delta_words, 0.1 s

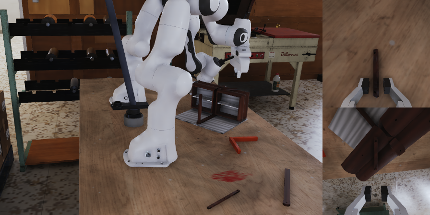R 411 432 1716, 2 100 2, -10 -1 100, 17. L 229 654 2092, -42 82 39, 68 0 74, 25. Camera 674, 1 34 94, 100 -3 0

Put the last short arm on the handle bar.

R right 0 L down 1
